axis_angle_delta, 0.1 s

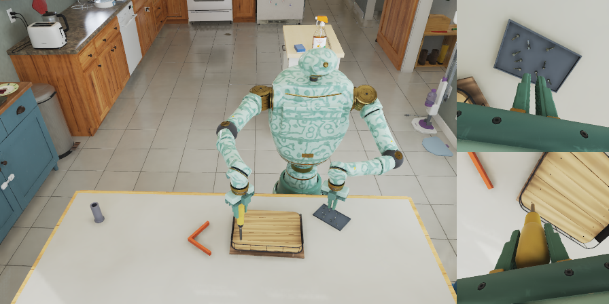R 629 -316 236, -1 0 -100, -71 71 0, 34. L 429 90 79, 1 0 -100, 47 88 1, 9. Base. Camera 1642 -248 1305, -79 -8 -60, -7 100 -4

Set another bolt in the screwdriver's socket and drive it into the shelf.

right position: 0.0 0.0 0.2; rotation: -0.80 -0.58 -0.14 0.1; gripper: 0.0
left position: -0.3 0.0 -2.4; rotation: -0.01 0.07 1.00 7.5; gripper: 1.0
base: 0.0 0.0 0.0
